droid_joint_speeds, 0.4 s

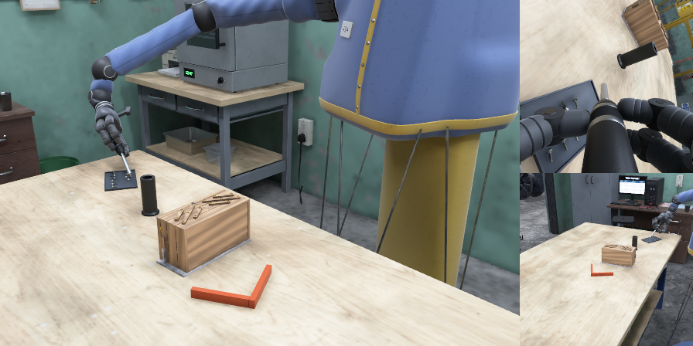R joints 74 66 -97 80 -48 59 50, 726 -431 90, -5 90 -44, 46 41 79, 18, tips 0 -24 159, 15 19 160, -15 14 160. Torso joints 700. Base. Camera 939 1100 593, -39 -85 -37, -91 41 0

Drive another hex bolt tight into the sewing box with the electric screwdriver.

[0.37, 0.14, 0.07, 0.38, -0.30, -0.36, 0.22, 0.98, 0.000, 0.000, 0.000, 0.000, 0.000, 0.000, 0.000, 0.000, 0.000, 0.003, 0.000, 0.000, 0.000]
